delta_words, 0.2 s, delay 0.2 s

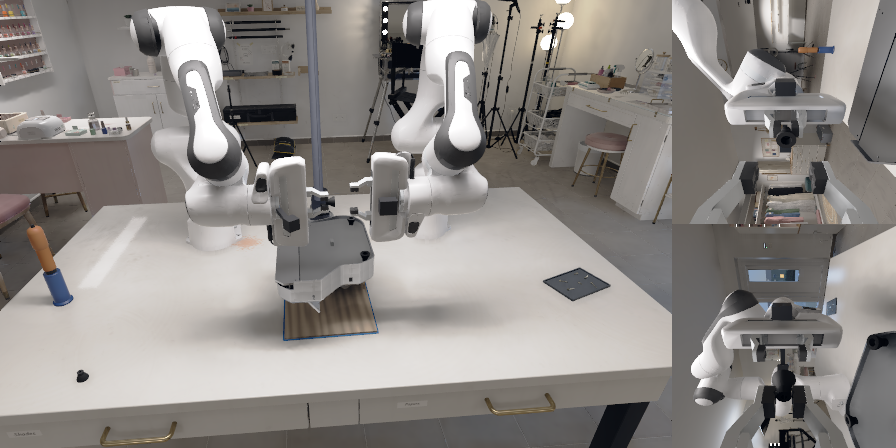R -35 376 808, 100 0 7, 0 100 0, 13. L 36 374 814, -100 0 -7, 0 100 -1, 44. Camera 695, -1 47 88, 100 2 0

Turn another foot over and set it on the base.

R right 0 close 13 L left 20 down 2 near 2 tipaway 0 open 5
